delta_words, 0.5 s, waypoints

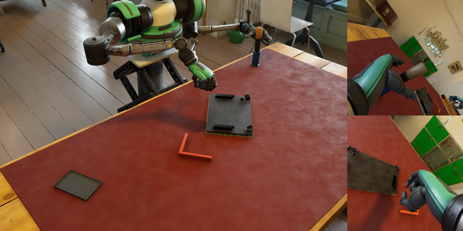R 127 776 1278, 0 100 0, 90 0 -44, 4, tips 18 33 107, 18 61 108, 7 44 74, -10 40 66, -21 39 60. L 471 793 1871, -28 0 -96, -96 -1 28, 96, tips 15 13 123, 21 -102 125, 4 -106 126, -13 -107 121, -27 -101 104. Base. Camera 1720, 0 58 82, 100 0 0

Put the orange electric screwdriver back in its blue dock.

R right 0 close 1t500500500i500499500m500500500r500500500l500500500 L right 13 up 2 away 43 tipaway 0t500500500i500496498m500500500r500500500l499497498 B500500500
